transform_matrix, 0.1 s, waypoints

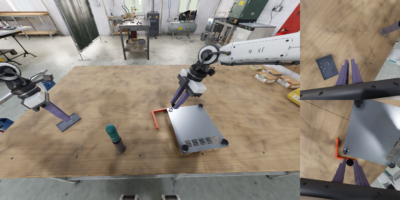R 499 -128 164, 0 29 -96, -97 -25 -8, 26. L 440 419 124, -3 -25 -97, -71 -68 19, 9. Base. Head 0 45. Camera 152 0 543, 71 0 -71, 0 -100 0
right matrix: 0.261 -0.965 0.001 0.499 -0.923 -0.249 0.293 -0.128 -0.283 -0.077 -0.956 0.164; gripper: 0.026
left matrix: 0.702 -0.712 -0.029 0.440 -0.695 -0.675 -0.247 0.419 0.157 0.193 -0.969 0.124; gripper: 0.009
base: 0.000 0.000 0.000
head: 0.000 0.787

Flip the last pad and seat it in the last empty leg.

right matrix: 0.260 -0.965 0.005 0.510 -0.954 -0.257 0.155 -0.137 -0.149 -0.045 -0.988 0.151; gripper: 0.021
left matrix: 0.721 -0.692 -0.034 0.445 -0.692 -0.716 -0.093 0.459 0.041 0.090 -0.995 0.102; gripper: 0.010
base: 0.000 0.000 -0.001
